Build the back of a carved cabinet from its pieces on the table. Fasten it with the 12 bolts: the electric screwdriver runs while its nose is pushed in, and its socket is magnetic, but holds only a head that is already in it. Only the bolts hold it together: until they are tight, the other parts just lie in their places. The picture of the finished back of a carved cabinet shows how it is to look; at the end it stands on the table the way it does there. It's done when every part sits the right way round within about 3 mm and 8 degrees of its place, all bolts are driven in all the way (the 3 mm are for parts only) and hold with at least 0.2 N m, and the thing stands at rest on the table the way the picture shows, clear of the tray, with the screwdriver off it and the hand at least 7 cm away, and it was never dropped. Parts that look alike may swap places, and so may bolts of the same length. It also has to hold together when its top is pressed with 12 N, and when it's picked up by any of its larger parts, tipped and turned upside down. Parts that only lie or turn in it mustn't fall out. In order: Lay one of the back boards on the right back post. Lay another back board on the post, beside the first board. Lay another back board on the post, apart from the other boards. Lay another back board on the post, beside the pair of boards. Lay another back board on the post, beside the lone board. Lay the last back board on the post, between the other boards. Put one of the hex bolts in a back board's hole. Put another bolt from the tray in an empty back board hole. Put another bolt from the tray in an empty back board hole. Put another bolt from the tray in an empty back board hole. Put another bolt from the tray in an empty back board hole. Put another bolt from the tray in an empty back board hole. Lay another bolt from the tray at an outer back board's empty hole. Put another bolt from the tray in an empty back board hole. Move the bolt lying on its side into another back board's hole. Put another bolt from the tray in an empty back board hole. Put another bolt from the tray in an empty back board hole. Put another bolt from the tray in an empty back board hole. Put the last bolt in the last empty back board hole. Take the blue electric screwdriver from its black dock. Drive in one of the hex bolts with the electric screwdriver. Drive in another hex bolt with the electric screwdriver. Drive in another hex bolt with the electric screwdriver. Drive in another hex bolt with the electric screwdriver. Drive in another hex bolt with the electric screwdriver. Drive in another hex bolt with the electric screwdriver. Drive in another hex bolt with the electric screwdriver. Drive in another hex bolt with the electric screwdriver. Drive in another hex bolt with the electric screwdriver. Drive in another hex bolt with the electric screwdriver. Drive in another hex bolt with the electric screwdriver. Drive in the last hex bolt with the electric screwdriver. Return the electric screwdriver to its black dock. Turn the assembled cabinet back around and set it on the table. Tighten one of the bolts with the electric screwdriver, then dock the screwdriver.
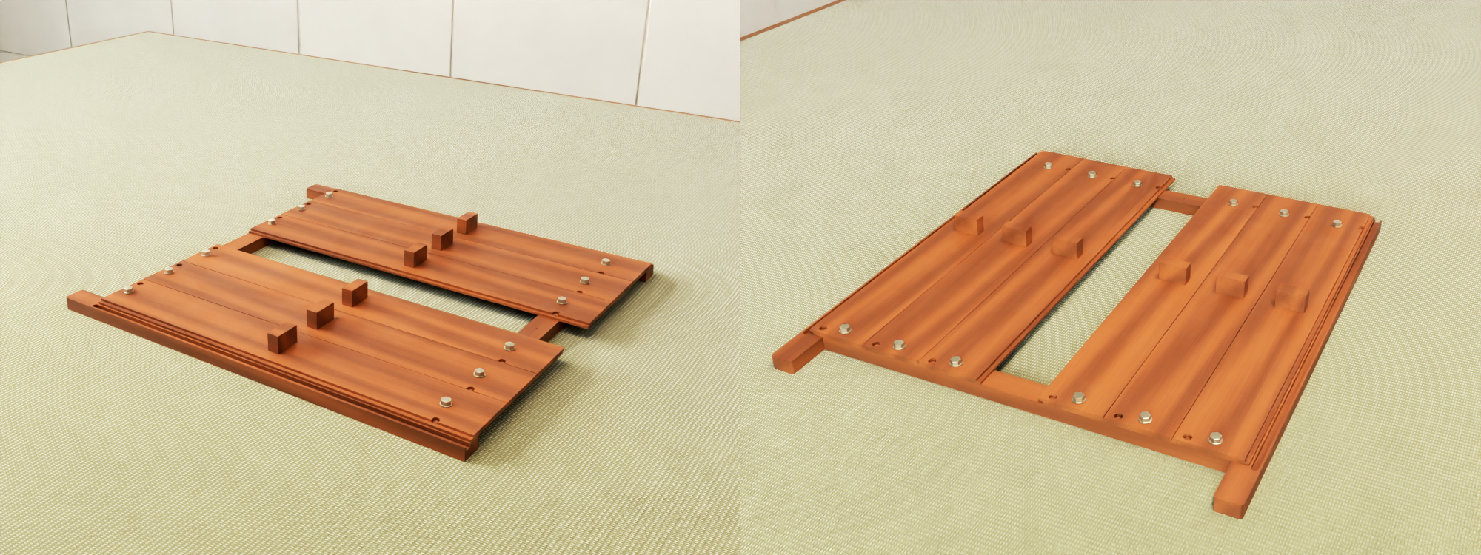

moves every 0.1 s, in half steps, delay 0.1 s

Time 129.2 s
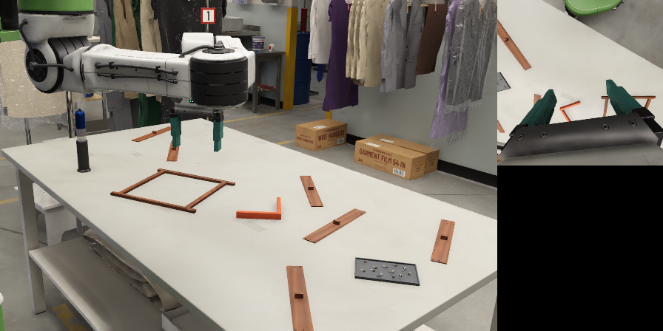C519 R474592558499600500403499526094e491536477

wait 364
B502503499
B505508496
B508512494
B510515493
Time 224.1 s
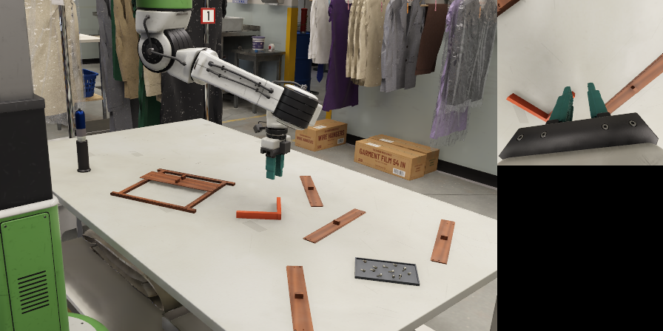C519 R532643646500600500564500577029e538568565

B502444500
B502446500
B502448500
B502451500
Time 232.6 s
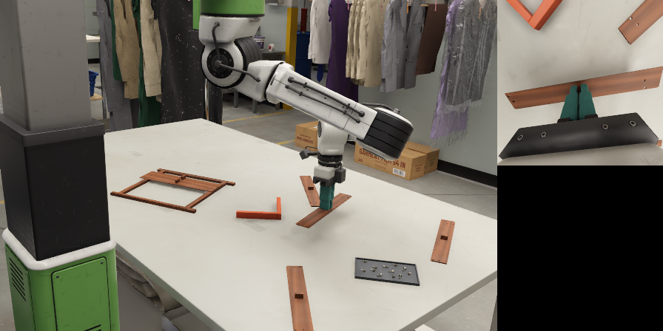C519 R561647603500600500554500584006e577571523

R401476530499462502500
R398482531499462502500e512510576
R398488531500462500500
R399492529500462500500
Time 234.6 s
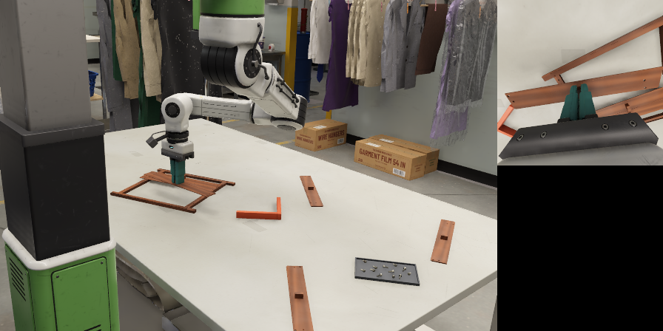C519 R447644636500600500419500559006e529583625

R421522527502470501500
R441520523501478503500
R462518516501486503500
R481512510502492501500
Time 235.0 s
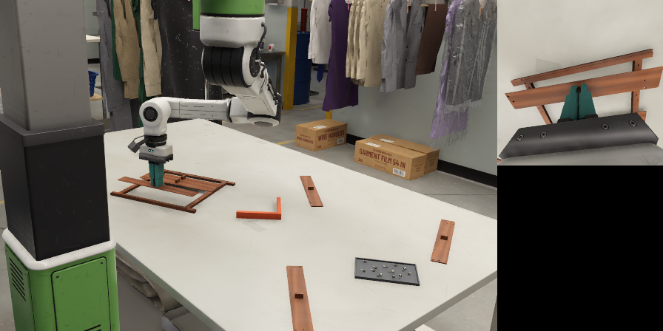C519 R434648640499600499410500544006e517582629

R494504503
hold
hold
hold
hold
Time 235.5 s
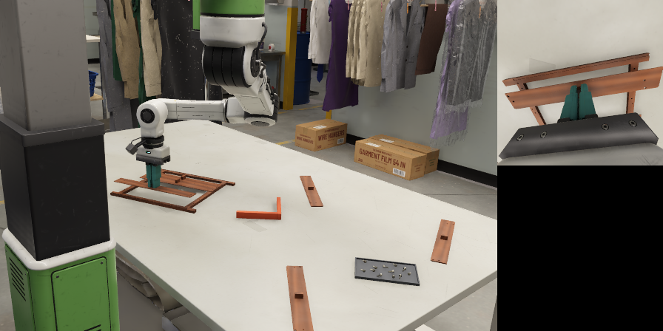C519 R433650641499600500409499542006e515582630

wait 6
R498502499
R498504499
R497508496
R496512491
R494516490
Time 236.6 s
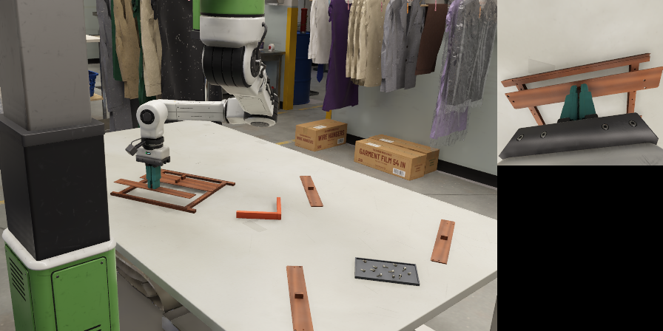C519 R432651640499600500409499542006e515583630

R494518490
R495516493
R497512494
R499510497e498512495
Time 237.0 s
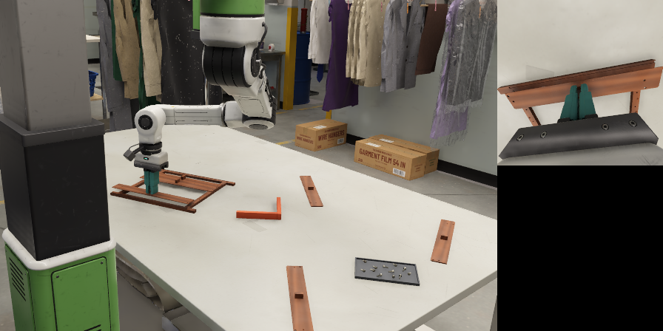C519 R431655638499600500409499542006e513585629

R500508500
R500504500
R500504500
hold
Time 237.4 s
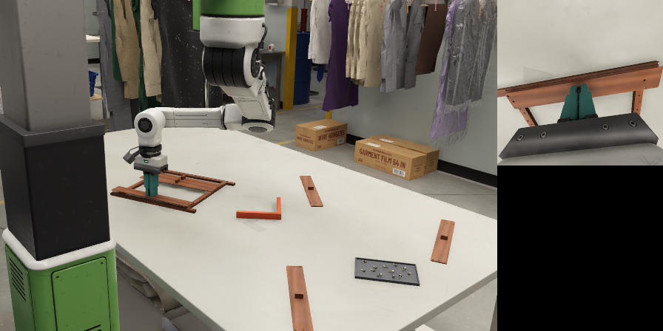C519 R431656638499600500409499542006e513586628

R500504500
hold
R501502498
R499502497
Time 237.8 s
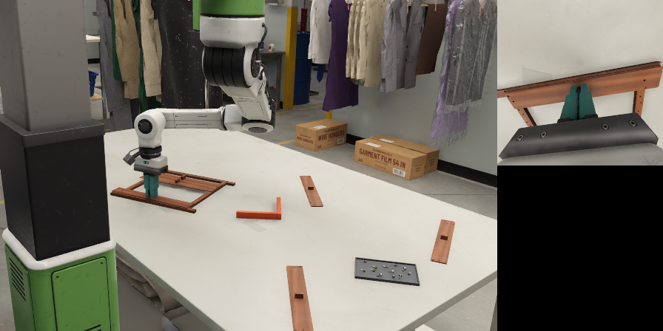C519 R431657638499600500409499542006e513586628

hold
hold
R500502500
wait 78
R500502500500500500512
hold
hold
hold
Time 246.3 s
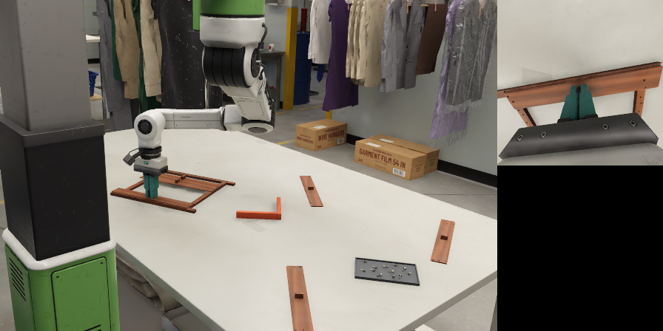C519 R431657638499600500409499542009e513586628

hold
hold
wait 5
R500494500
R502488501
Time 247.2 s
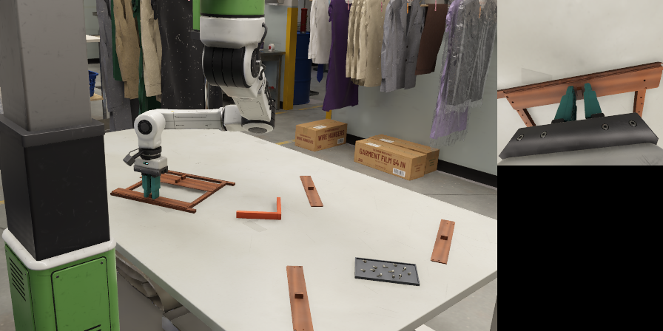C519 R431657638499600500409499542018e513587628

R504476500
R512468502500504500500
R533462506500510500500
R554462512500514500511
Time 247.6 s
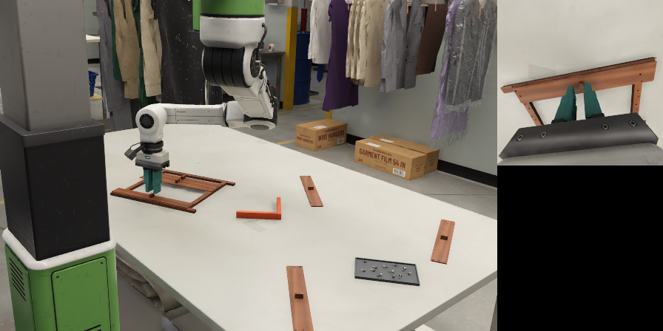C519 R433652639499600500410499544018e515584629

R573468520500518500500e568488481
R587474523498522499500
R596478523498524499500
R602482526500524500500
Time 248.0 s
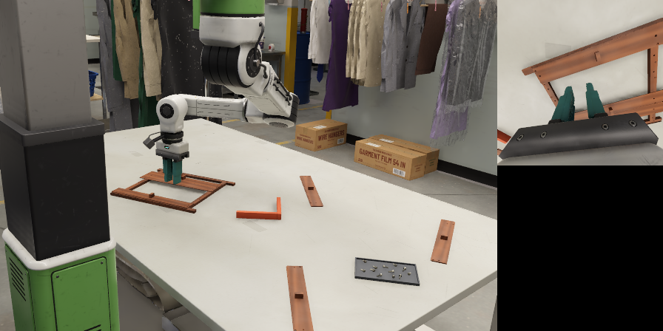C519 R453645644499600500419499559029e533580624

R604486525500526500500e583492453
R608488522498526499500
R608490522498524499500
R607492524501524498500e566490446
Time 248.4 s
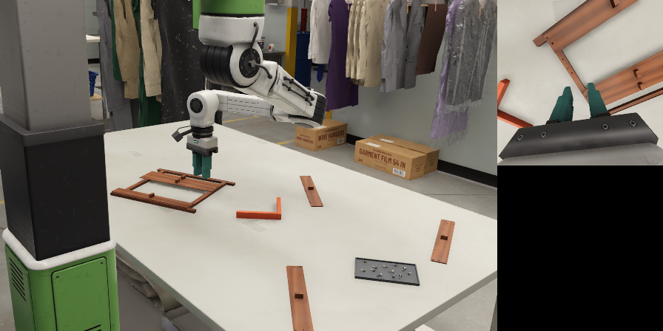C519 R473642648499600500430499571029e547579616

R604494525501526498500
R603494524500526500500
R602492526500524500500
R602494526500524500500
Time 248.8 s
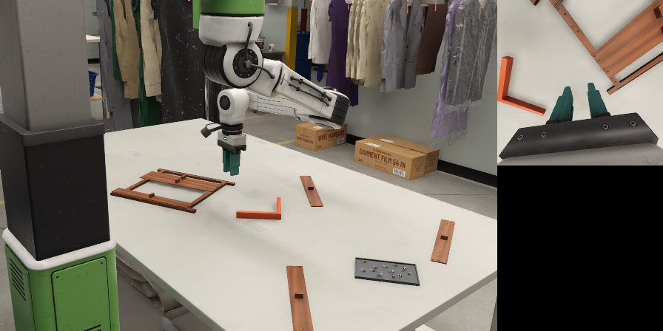C519 R495641654499600500445499583029e560576605

R603496524500526500500e536492458
R603496522500526500500
R603494522500526500500
R603494524501526498500e521490468
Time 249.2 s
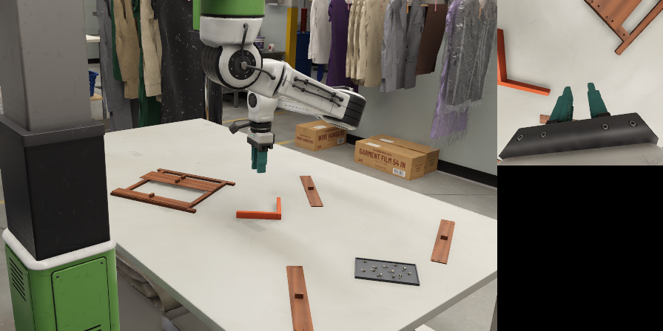C519 R521640660499600501464499593029e570573593

R601496523499526497500
R601498523498524499500
R603500527500524500500
R603504524500524500500
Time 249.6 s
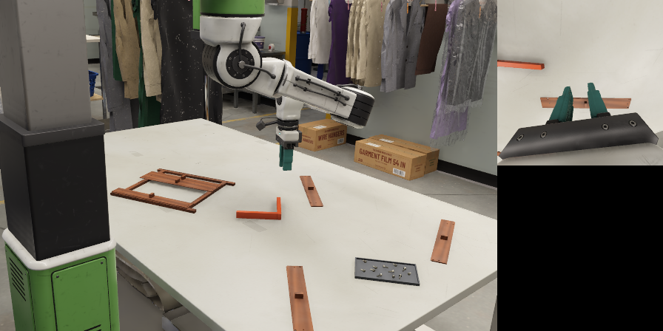C519 R540639664499600500480500598029e573571589

R588510521500522500500
R569512518501516498500e498506499
R545512512501510498500
R525510508501506498500
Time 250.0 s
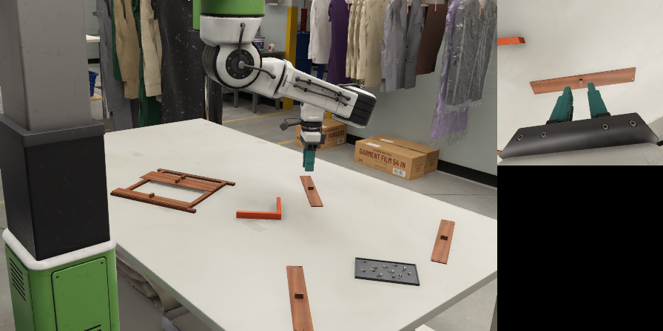C519 R558642669499600500494500600029e573570588

R509504505501504498500
R502500501
hold
hold
R500500500
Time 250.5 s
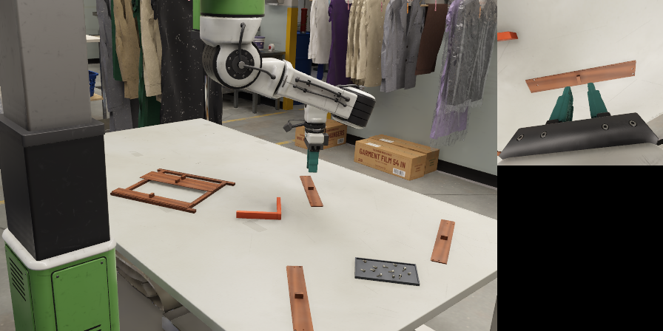C519 R560643670500600500497500600029e573571589

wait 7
R500504500
R501512498500500500497
R499524497
R499536497
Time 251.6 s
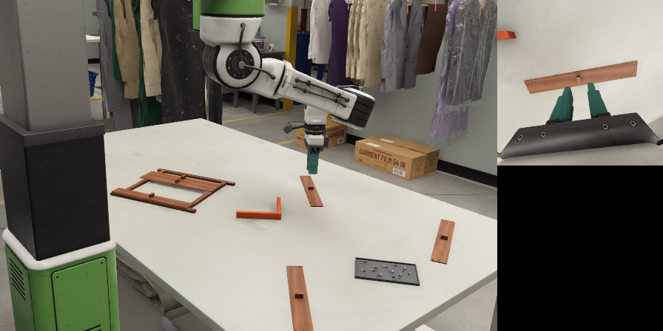C519 R560645669500600500497500600029e573572589

R501544498
R502544496
R499534497500500500497
R499524497
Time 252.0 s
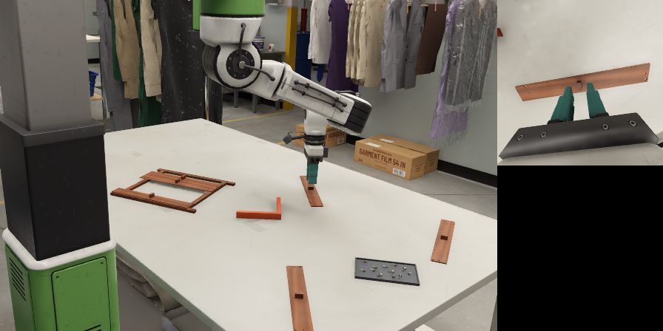C519 R560654669500600500497500600023e570576589

R500514500502500501496
R500510500
R500508500
R500508500
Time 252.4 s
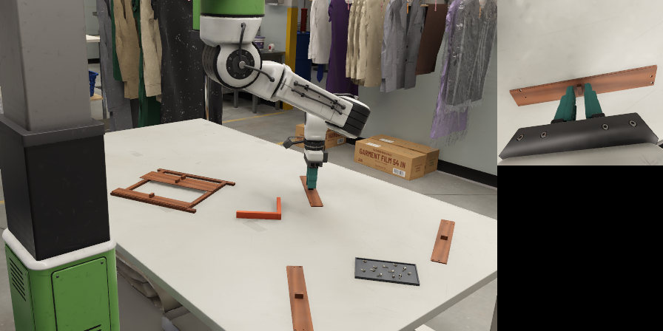C519 R560657669499600501497499600019e570578589

R500506500
R498506499
R498504499
R500504500
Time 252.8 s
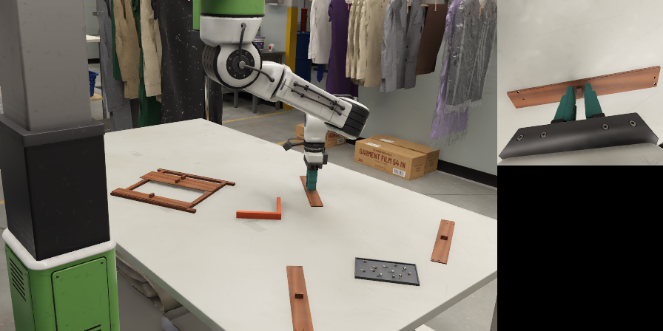C519 R560659669499600501497499600019e569578589

hold
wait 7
R500498500500500500497
hold
hold
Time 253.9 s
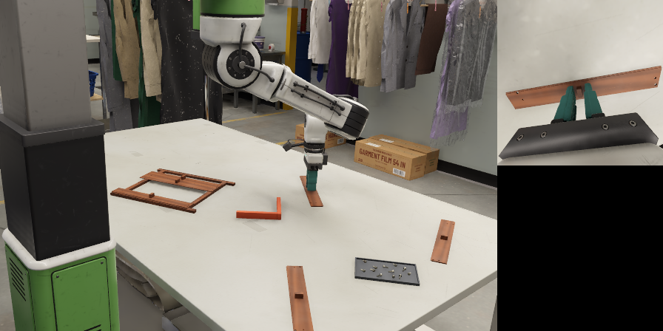C519 R560659669499600501497499600017e569578589

R498500499500500500497
hold
R501500498500500500497
hold
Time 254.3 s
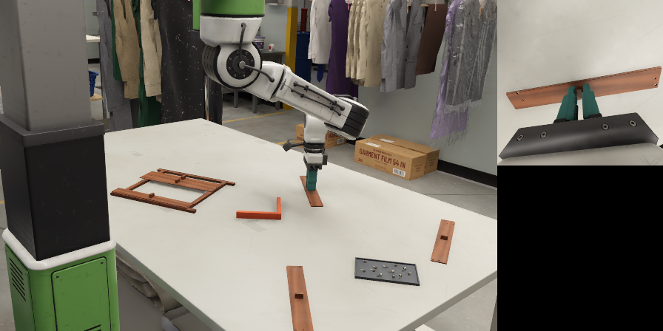C519 R560659669499600501497499600011e569578589

R500498500500500500497
hold
R500500500500500500497
R500500500
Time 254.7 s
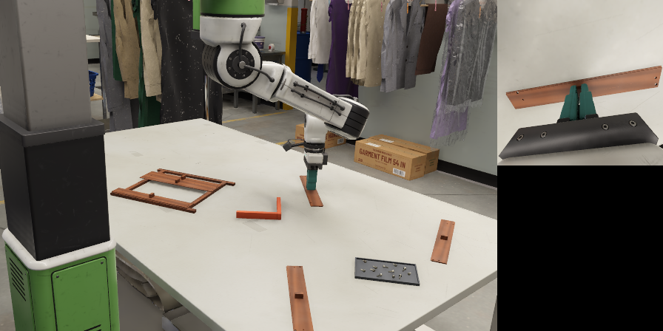C519 R560659669499600501497499600007e569578589

hold
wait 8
R500494500
R500488500
R496478503500502500500
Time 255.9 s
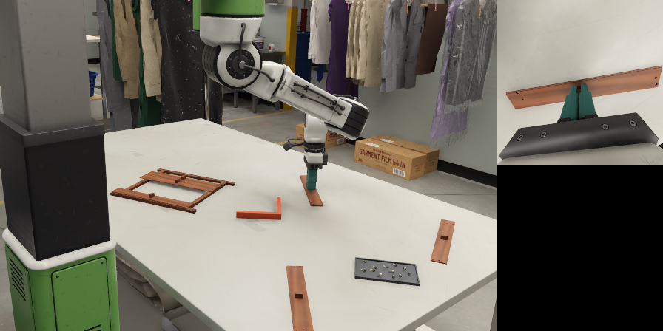C519 R560658669499600501497499600006e570578589

R495468506500504500500
R484458519500510500500
R468454531500520500500
R449458546500530500500
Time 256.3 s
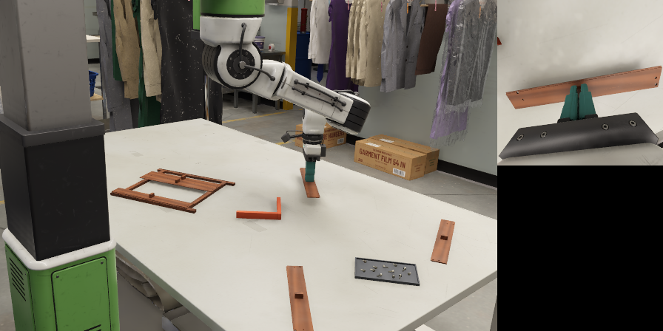C519 R556650673500600501505499600006e570574592

R437462557498540499500e467492559
R425470562498546499500
R418480563500550500500
R413484559502550501500
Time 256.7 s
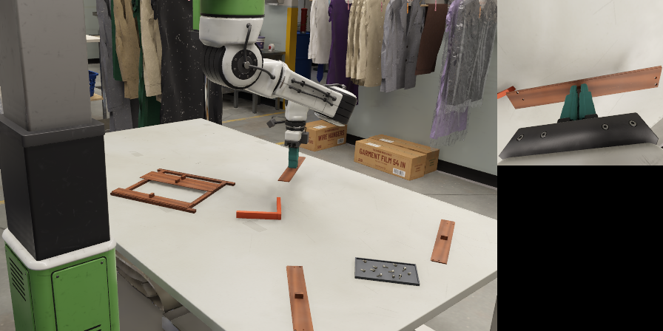C519 R543644684500600500533500594006e564573603

R410486552500552500500
R406488546500554500500
R404490542501554498500
R401494534501556498500
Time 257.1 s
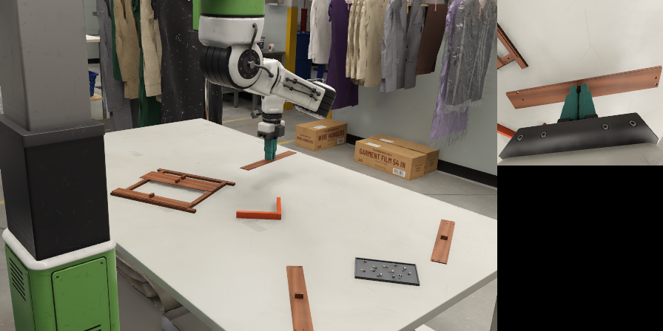C519 R521641696500600499571500571006e548571619

R399498526502558501500
R399502513502558501500
R399504504500556500500
R396504496500554500500e447516520
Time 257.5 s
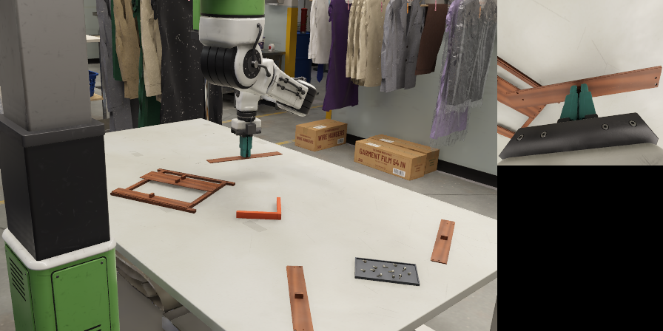C519 R502641699500600500592500540006e539572625

R396504489500554500500
R396506480500554500500
R397508473500554500500
R398512467500552500500
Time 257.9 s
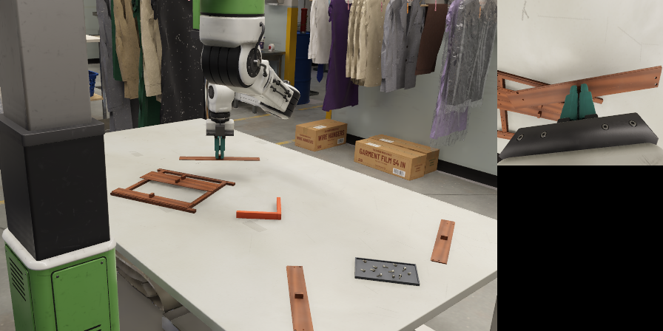C519 R479642696500600499600500500006e528575629

R402518463500548500500
R415520465500542500500
R431522469500534500500
R451518477500524500500
